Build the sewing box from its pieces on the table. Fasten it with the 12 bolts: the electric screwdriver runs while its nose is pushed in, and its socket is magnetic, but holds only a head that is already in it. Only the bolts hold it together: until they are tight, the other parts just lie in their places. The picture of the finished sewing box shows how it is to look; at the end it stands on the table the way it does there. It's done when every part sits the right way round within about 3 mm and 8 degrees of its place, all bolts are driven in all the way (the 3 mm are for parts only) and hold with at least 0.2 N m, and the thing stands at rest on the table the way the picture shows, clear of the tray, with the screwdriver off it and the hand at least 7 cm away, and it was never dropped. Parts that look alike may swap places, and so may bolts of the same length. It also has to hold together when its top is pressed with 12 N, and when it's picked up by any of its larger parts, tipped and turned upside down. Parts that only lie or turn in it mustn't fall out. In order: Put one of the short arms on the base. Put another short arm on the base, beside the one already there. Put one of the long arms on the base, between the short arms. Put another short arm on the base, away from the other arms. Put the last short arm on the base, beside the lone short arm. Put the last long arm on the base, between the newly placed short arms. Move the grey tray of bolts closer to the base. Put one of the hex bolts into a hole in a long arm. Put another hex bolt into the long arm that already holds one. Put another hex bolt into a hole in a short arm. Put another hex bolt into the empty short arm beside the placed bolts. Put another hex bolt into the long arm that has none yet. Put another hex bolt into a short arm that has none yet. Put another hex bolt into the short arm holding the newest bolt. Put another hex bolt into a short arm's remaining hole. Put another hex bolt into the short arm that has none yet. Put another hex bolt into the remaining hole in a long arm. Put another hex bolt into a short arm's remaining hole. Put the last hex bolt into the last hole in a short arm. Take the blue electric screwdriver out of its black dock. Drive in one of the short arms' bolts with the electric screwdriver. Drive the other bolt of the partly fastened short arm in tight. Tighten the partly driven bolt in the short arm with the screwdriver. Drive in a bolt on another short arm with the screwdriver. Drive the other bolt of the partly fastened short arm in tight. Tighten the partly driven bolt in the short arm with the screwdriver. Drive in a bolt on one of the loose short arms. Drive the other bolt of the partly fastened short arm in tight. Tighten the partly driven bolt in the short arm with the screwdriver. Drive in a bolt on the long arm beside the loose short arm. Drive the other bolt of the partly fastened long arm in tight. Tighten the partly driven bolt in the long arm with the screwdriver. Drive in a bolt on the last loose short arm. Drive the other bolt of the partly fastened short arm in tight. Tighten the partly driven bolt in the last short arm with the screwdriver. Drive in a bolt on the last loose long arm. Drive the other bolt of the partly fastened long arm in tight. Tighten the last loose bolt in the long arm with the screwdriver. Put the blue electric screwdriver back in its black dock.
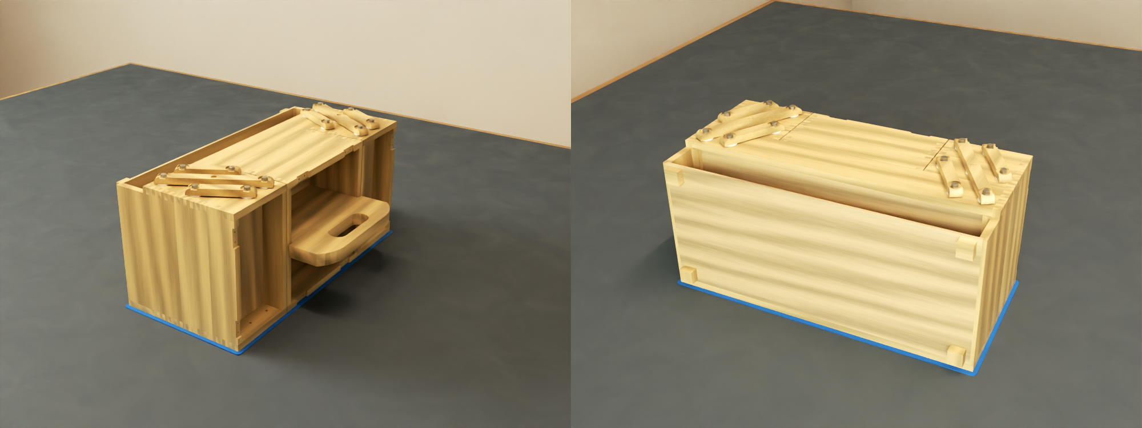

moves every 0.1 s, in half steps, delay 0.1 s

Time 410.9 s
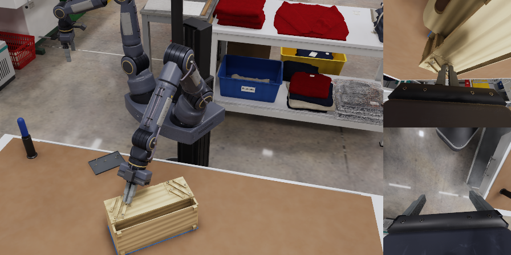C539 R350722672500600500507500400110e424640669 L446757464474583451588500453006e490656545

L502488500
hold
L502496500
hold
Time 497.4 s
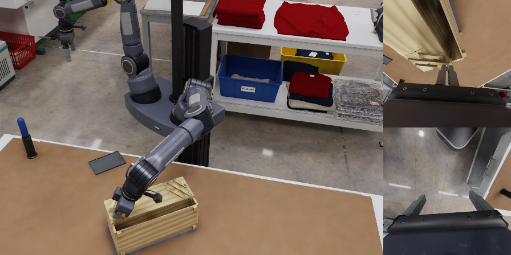C539 R350722672500600500507500400110e424639669 L438755448454589504491499400006e509699511

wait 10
L502500502
L501502504
L499506504
L499508504
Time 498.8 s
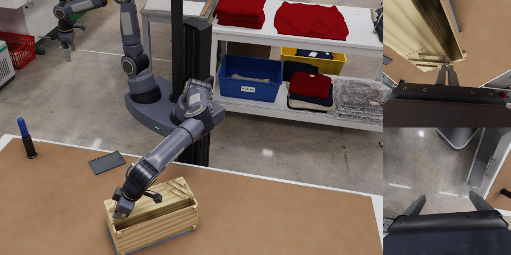C539 R350722672500600500507500400110e424639669 L438755448454589504491499400006e509699511

L502508502
L502504502
L502504500
hold
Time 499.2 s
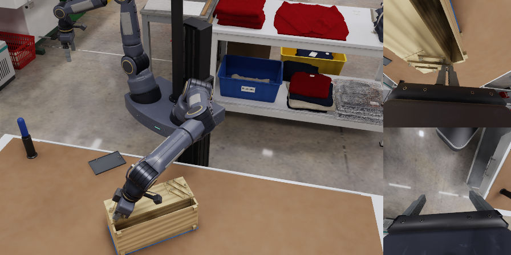C539 R350722672500600500507500400110e424639669 L438757448454589504491499400006e509700511

L502502502
L502502502
hold
hold
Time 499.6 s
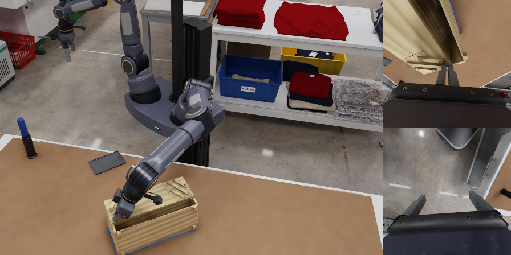C539 R350722672500600500507500400110e424639669 L438758448454589504491499400006e510700511

hold
hold
hold
hold
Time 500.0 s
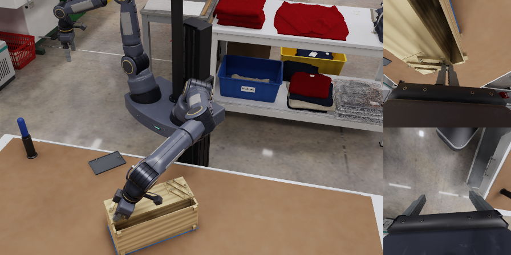C539 R350722672500600500507500400110e424639669 L438758448454589504491499400006e510700511

hold
L502500502
hold
L501500504
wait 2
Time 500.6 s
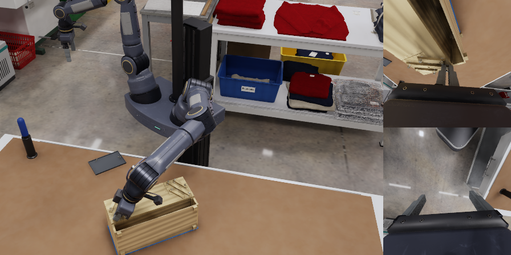C539 R350722672500600500507500400110e424639669 L438758448454589504491499400006e510700511

hold
hold
hold
hold
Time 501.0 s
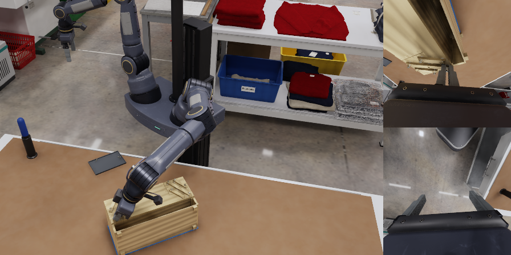C539 R350722672500600500507500400110e424639669 L438758448454589504491499400006e510700511

hold
hold
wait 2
L502498500
L502498500500500500514
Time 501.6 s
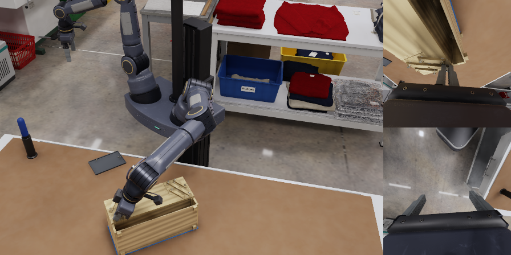C539 R350722672500600500507500400110e424639669 L438758448454589504491499400006e510700511

L502498500500500500505
hold
hold
hold
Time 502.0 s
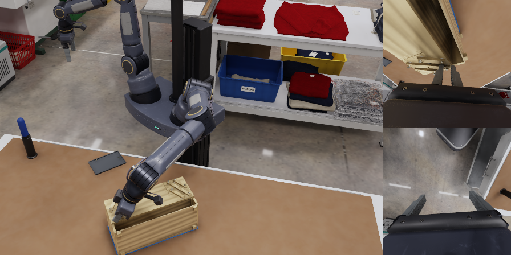C539 R350722672500600500507500400110e424639669 L438758448454589504491499400011e510700511

hold
hold
hold
hold
